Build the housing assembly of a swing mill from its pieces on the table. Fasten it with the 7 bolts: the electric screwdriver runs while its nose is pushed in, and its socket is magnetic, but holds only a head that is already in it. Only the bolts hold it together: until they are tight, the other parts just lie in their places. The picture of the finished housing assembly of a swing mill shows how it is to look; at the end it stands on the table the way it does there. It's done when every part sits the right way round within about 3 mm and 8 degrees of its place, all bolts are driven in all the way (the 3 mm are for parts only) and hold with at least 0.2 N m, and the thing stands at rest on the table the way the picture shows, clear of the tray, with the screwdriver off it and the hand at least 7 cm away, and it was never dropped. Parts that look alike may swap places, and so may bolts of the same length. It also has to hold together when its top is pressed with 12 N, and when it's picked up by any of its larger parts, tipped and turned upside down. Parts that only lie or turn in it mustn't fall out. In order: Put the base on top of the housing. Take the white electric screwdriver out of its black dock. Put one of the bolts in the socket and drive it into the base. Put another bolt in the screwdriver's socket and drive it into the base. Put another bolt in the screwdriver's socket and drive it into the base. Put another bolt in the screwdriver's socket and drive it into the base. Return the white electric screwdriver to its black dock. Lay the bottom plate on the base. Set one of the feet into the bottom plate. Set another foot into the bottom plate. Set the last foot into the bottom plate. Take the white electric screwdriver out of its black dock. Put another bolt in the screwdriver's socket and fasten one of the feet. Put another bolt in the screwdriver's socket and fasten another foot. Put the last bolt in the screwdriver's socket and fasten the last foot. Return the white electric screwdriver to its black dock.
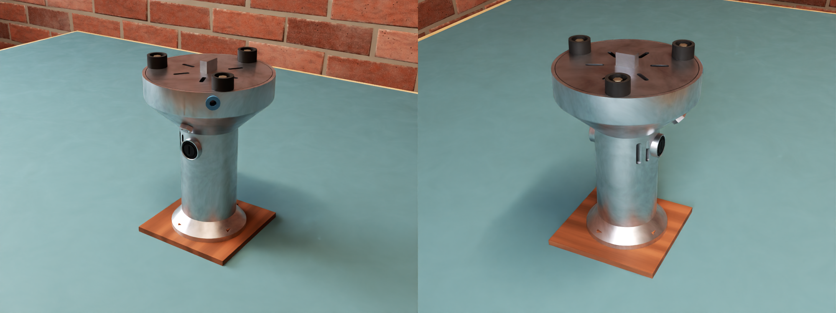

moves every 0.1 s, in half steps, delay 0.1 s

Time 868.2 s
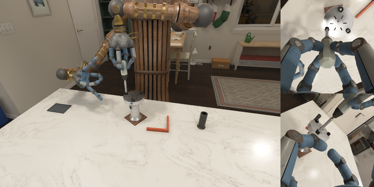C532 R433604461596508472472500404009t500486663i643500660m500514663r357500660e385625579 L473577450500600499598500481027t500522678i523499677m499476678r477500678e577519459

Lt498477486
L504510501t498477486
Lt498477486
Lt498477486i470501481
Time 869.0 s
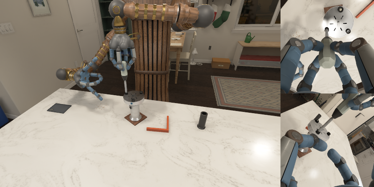C532 R433604461596508472472500404009t500486663i643500660m500514663r357500660e385625579 L474578450500600499598500481027t500522678i523499677m499476678r477501678e577520458

L502514501t498477486
Lr531500480
L502512504
hold
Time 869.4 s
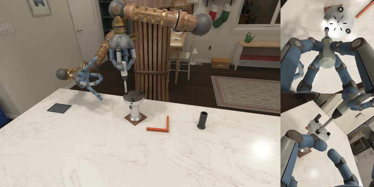C532 R433604461596508472472500404009t500486663i643500660m500514663r357500660e385625579 L474578450499600499598500481027t500522678i523499677m499476678r477501678e576528457

R502500501 Lr531499480
R491500503 L503512502m501532480
R475500507
R453496516501500503500
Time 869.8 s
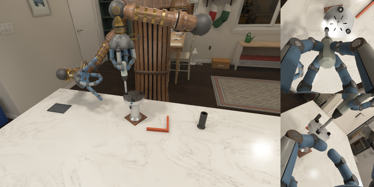C532 R432604461596508472472500404009t500486663i643500660m500514663r357500660e385625579 L474578450500600499598500481027t500522678i523499677m499476678r477501678e576528457

R434494522e470476508 L501512503
R422494521500498510500
R419496519501498520500 L503512502
R422496514501498530500
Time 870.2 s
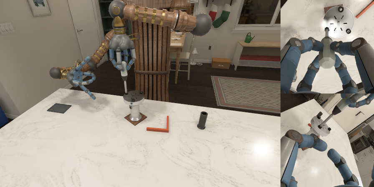C532 R418604465595512472472500404009t500486663i643500660m500514663r357500660e379621582 L473578450500600499598500481027t500522678i523499677m499476678r477500678e576528457

R428496509499498536500e440430495 L503514502
R434498508500496539500
R433500509501496537500
R433502509503496538500
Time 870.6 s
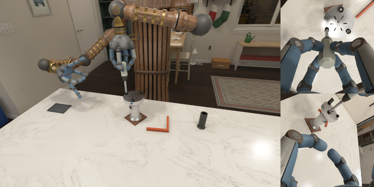C532 R401604467590534474475493404009t500486663i643500660m500514663r357500660e368607582 L474578450500600499598500481027t500522678i523499677m499476678r477500677e576529457

R432502507503496538500e456430494
R433504505503494538500 L503514502
R435510506503494538500 Lr531500480
R441514505503494538500
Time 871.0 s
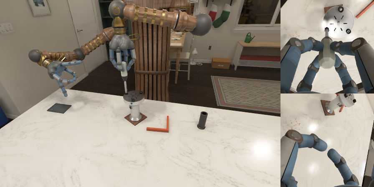C532 R385606469578558478481488403009t500486663i643500660m500514663r357500660e359594581 L473579450500600499598500481027t500522678i523499677m499476678r477500677e576529457

R443518505503494538500e477446491
R441520505504492539500 L503514502
R438524506505492538500
R437526503505492538500
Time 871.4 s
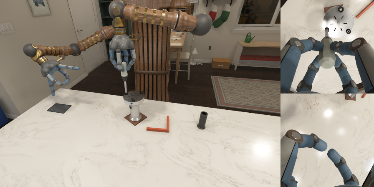C532 R371611470560578483490486401009t500486663i643500660m500514663r357500660e354582580 L474579450500600499598500481027t500522678i523499677m499476678r477500677e576529457

R437528503505492538500e485460490
R436532504505492538500 L503514502
R434538503505490538500
R434542503507490536500
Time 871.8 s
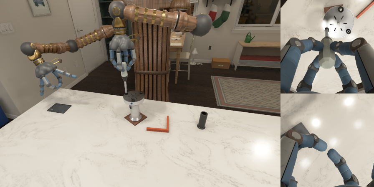C532 R355619471537592490500489401009t500486663i643500660m500514663r357500660e351575578 L474579450499600499598500481027t500522678i523499677m499476678r477500677e576529457

R435548509508492537500e494476491 L502514501
R434556511508490537500
R433562509506490533500 L502514504
R435568509505490525500
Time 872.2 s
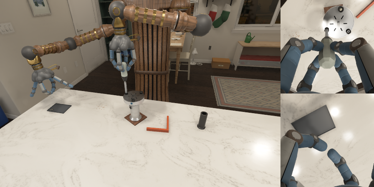C532 R339630472512599497510496401009t500486663i643500660m500514663r357500660e349570577 L474579450499600499598500481027t500522678i523499677m499476678r477500677e576529457

R438570508504490515500e506510487 L503514502
R453570504502494508500
R472566498499496504500 Lr531499480
R491554499 L502514504i474506483m509532479r533494479
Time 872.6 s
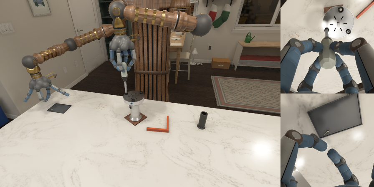C532 R325645474501600501517501401009t500486663i643500660m500514663r357500660e351572575 L474579450500600499598500482027t500522678i521496676m493476678r475504678e576529457

R502534501 Li475509484m513532480r534492479
R503516502 Li472503482m505532480r533497480
R504504501 Li470500481m500532480r531500481
Li469498481m497533480r529502482
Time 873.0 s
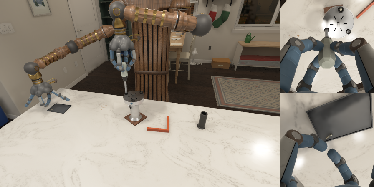C532 R324653474500600501518501402009t500486663i643500660m500514663r357500660e352576574 L474579450500600499598500481027t500522678i524500677m500476678r477500677e576529457

hold
R502498501 Li469499481
Lr531501481
hold
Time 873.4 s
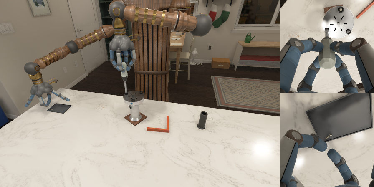C532 R324653474500600500518500402009t500486663i643500660m500514663r357500660e352577574 L474579450500600499598500481027t500522678i523498677m497476678r477502677e576529457

hold
hold
hold
hold
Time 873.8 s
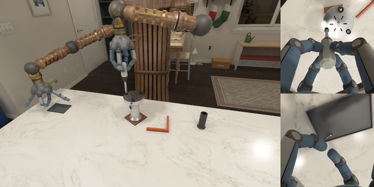C532 R324653474500600500518500402009t500486663i643500660m500514663r357500660e352577574 L474579450500600499598500481027t500522678i522498676m497476678r476502677e576529457

hold
Lt501477486
Lt501477486
Lt501477486
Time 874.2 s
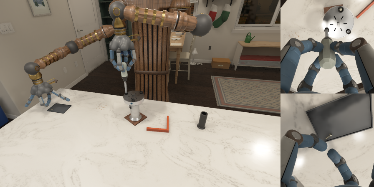C532 R324653474500600500518500402009t500486663i643500660m500514663r357500660e352577574 L474579450500600499598500481027t500522678i522498676m497476678r476502678e576529457

Lt501477486
Lt501477486m501532480
Lt501477486
Lt501477486
Lt501477486
Lt501477486
Lt501477486i470500481
Lt501477487m500532480
Lt501477487
Lt501477486
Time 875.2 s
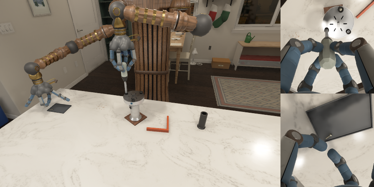C532 R324653474500600500518500402009t500486663i643500660m500514663r357500660e352577574 L474579450500600499598500481027t500522678i522497676m496476678r476502678e576529457

Lt501477486m501532480
Lt501477486m502532480
Lt501477486
Lt501477486
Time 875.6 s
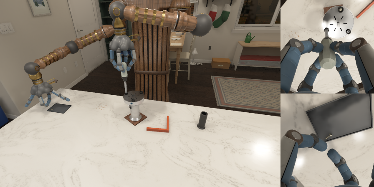C532 R324653474500600500518500402009t500486663i643500660m500514663r357500660e352577574 L474579450500600498598500481027t500522678i522497676m495476678r476503678e576529457

Lt501477486
Lt501477486
Lt501477486
Lt501477486
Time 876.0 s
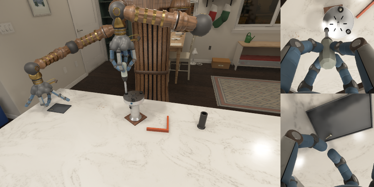C532 R324653474500600500518500402009t500486663i643500660m500514663r357500660e352577574 L474579450500600498598500481027t500522678i522497676m495476678r476503678e576529457

Lt501477486
Lt501477486
Lt501477486i471501481
Lt501477486r532499480
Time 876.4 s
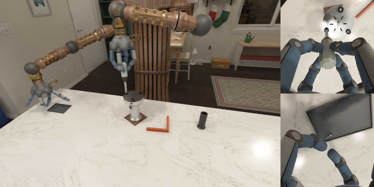C532 R324653474500600500518500402009t500486663i643500660m500514663r357500660e352577574 L474579450500600498598500481027t500522678i522497676m495476678r476503678e576529457

Lt501477486
Lt501477486
Lt501477486
Lt501477486
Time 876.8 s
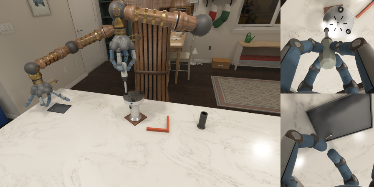C532 R324653474500600500518500402009t500486663i643500660m500514663r357500660e352577574 L474579450500600498598500481027t500522678i522497676m495476678r476503678e576529457

Lt501477486m503532480
Lt501477486
Lt501477486i471502481
Lt501477486
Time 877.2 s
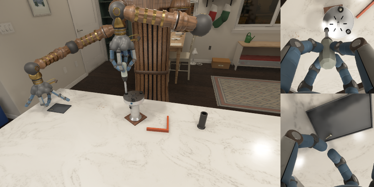C532 R324653474500600500518500402009t500486663i643500660m500514663r357500660e352577574 L474579450500600498598500481027t500522678i522497676m496476678r476503678e576529457

Lt501477486
Lt501477486
Lt501477486
Lt501477486
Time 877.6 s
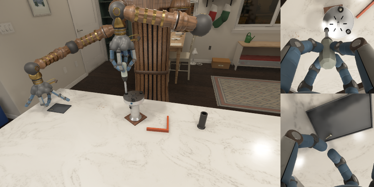C532 R324653474500600500518500402009t500486663i643500660m500514663r357500660e352577574 L474579450500600498598500481027t500522678i522497676m496476678r476503678e576529457

Lt501477486r532498480
Lt501477486
Lt501477486
Lt501477486
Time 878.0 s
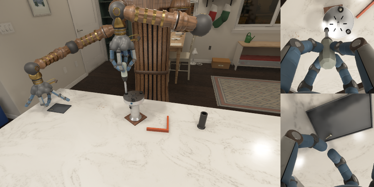C532 R324653474500600500518500402009t500486663i643500660m500514663r357500660e352577574 L474579450500600498598500481027t500522678i522497676m496476678r476502678e576529457

Lt501477486
Lt501477486
Lt501477486
Lt501477486
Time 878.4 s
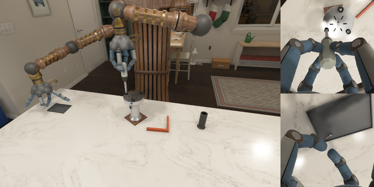C532 R324653474500600500518500402009t500486663i643500660m500514663r357500660e352577574 L474579450500600498598500481027t500522678i522497676m496476678r476502678e576529457

Lt501477486
Lt501477486
Lt501477486
Lt501477486
Lt501477486
Lt501477486
Lt501477486
Lt501477486
Lt501477486
Lt501477486
Lt501477486
Lt501477486
Lt501477486
Lt501477486
Lt501477486
Lt501477486r532499480
Lt501477486
Lt501477486
Lt501477486
Lt501477486
Lt501477486
Lt501477486
Lt501477486
Lt501477486
Lt501477486
Lt501477486
Lt502477486
Lt502477486
Lt502477486
Lt502477486m502532480
R502504501 Lt502477486
R503516502 Lt502477486
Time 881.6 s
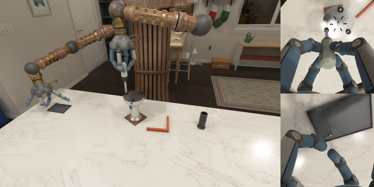C532 R324653474500600500518500402009t500486663i643500660m500514663r357500660e352577574 L474579450500600498598500481027t500522678i522497676m496476678r476502678e576529457

R505532503e505512493 Lt502477486
R505544503 Lt502477486
R502546504498498499500 Lt502477486
R503536502 Lt502477486
